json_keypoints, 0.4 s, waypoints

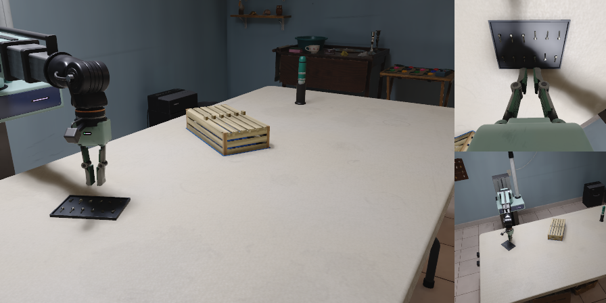R 649 -65 56, 5 -9 -99, -86 -50 0, 12. Base. Camera 1404 -630 449, -53 77 -35, 82 57 -1
{"arm": {"points": [643.0, -54.6, 175.0, 663.1, -57.1, 55.6, 635.4, -73.2, 55.6]}, "base": [0.0, 0.0, 0.000]}

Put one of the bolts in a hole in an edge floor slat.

{"arm": {"points": [619.7, -49.8, 175.2, 662.0, -100.0, 73.5, 633.9, -113.9, 73.5]}, "base": [0.0, -0.2, 0.000]}
